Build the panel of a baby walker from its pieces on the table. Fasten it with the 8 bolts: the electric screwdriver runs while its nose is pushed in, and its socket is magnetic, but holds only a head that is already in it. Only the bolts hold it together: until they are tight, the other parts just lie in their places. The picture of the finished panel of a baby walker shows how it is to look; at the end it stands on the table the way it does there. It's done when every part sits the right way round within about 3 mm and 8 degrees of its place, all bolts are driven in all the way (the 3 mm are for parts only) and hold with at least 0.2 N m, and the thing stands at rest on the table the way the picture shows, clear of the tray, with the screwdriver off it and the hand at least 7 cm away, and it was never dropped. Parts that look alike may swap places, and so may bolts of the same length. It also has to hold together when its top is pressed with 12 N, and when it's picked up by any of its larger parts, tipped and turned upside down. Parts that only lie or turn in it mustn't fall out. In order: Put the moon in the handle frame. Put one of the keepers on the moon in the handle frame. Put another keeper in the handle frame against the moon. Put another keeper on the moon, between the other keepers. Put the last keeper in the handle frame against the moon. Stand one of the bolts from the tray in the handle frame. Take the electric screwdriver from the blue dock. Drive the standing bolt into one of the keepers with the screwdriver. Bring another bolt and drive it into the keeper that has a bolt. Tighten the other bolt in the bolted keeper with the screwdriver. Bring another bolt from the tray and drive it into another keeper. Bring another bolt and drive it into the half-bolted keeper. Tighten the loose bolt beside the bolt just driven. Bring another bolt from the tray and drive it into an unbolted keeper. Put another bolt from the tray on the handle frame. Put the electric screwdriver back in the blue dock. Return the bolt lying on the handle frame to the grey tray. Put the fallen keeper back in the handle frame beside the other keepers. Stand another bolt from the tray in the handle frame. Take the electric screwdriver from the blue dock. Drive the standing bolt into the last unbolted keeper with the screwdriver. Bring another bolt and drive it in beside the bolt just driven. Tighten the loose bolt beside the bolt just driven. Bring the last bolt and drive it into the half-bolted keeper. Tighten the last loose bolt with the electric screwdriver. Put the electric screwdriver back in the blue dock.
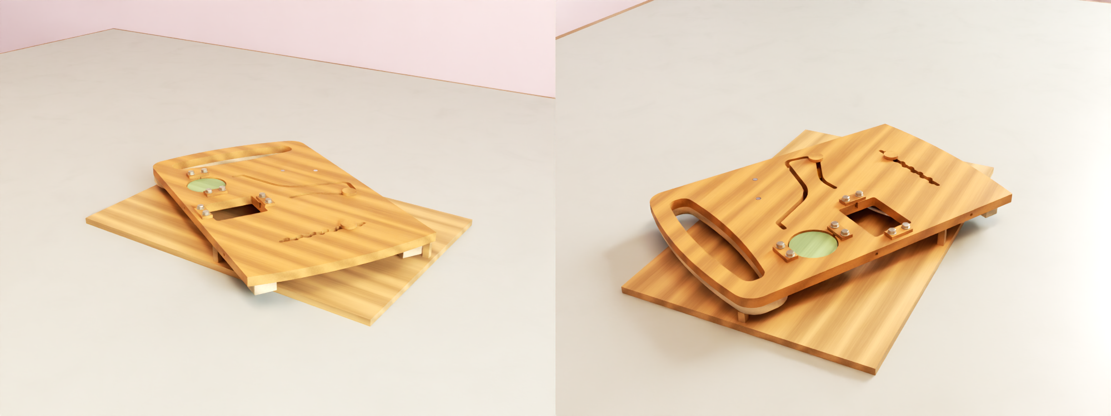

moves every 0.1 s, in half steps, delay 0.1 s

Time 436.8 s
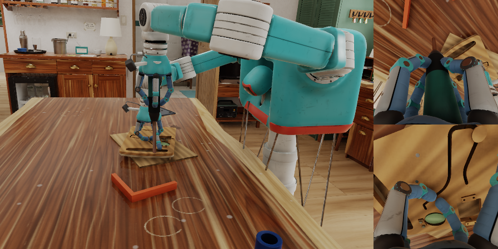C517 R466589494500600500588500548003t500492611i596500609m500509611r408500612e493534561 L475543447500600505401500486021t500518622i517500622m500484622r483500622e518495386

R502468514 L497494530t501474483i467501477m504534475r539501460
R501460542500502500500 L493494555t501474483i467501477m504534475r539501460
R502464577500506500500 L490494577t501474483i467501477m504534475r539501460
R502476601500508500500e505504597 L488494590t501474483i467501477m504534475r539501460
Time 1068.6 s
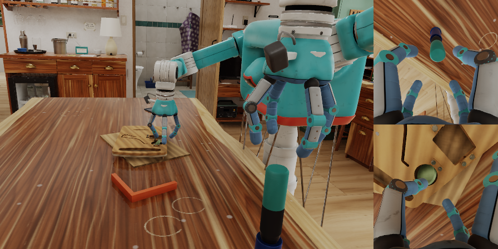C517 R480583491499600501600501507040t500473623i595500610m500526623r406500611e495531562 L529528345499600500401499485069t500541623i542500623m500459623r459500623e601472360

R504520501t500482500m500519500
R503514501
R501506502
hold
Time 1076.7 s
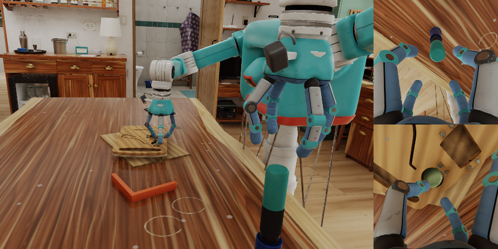C517 R478582490499600500600501507029t500478623i595500610m500521623r404500609e495530560 L529528344499600500401499485069t500541623i542500623m500459623r459500623e601472360

R517500507t500488500m500512500
R515504506t500495500m500506500
R509514503t500489500m500512500
R507522502t500484500m500517500
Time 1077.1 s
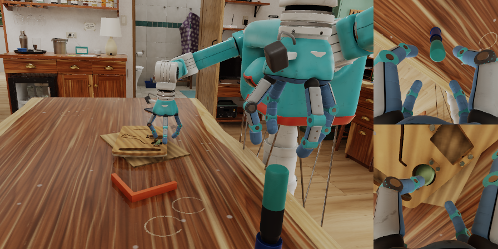C517 R480584491499600501600501507050t500468623i595500610m500531623r404500609e495532561 L529528345499600500401499485069t500541623i542500623m500459623r459500623e601472360

R503518501t500485500
R500510500
hold
hold
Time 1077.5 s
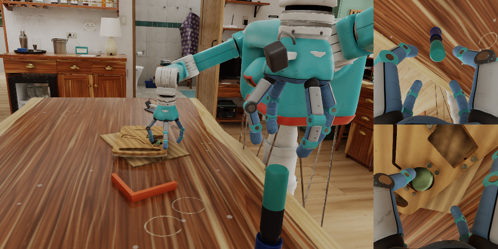C517 R481587491500600501600500507078t500454623i595500610m500545623r404500609e496533561 L529528345499600500401499485069t500541623i542500623m500459623r459500623e601472360

R503496501
hold
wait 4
R504496501
R506496500
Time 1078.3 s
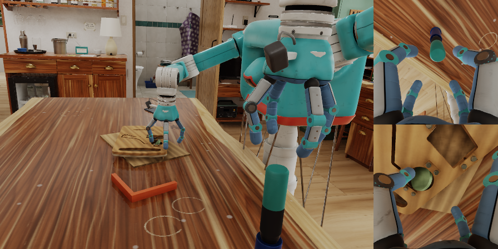C517 R481587491500600501600500507079t500453623i595500609m500546623r404500609e496533562 L529528345499600500401499485069t500541623i542500623m500459623r459500623e601472360

R509496501
R509496501
R509498501
R511498501
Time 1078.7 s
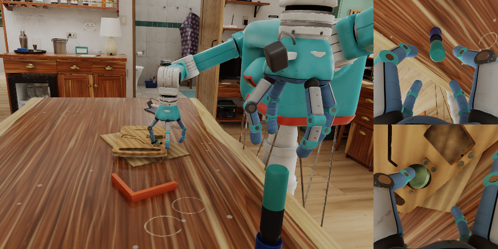C517 R482587491499600500600501507079t500453623i595500609m500546623r404500609e496533562 L529528345499600500401499485069t500541623i542500623m500459623r459500623e601472360

R511496501
R509496501
R509496501
R509496501
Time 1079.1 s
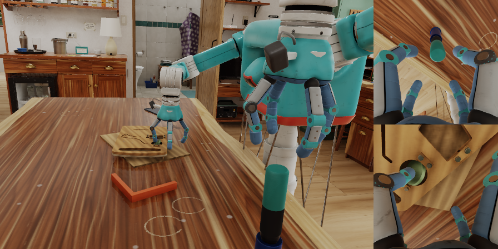C517 R484587491499600500600501507079t500453623i595500609m500546623r404500609e496534562 L529528345499600500401499485069t500541623i542500623m500459623r459500623e601472360

R509498501
R509498501
hold
hold
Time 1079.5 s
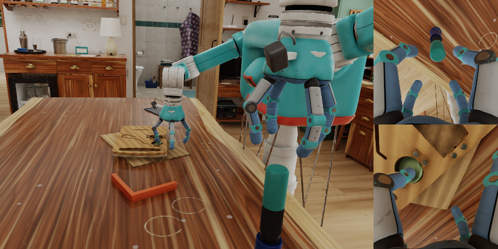C517 R486587491499600500600501507079t500453623i595500609m500546623r404500609e496534563 L529528345499600500401499485069t500541623i542500623m500459623r459500623e601472360

hold
hold
hold
hold
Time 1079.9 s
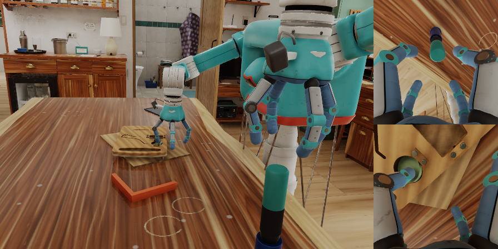C517 R486587491499600501600500507079t500453623i595500609m500546623r404500609e496534563 L529528345499600500401499485069t500541623i542500623m500459623r459500623e601472360

hold
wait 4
R500490500
R497480499t500502500i501500499m500498500
R491476497t500505500m500495500
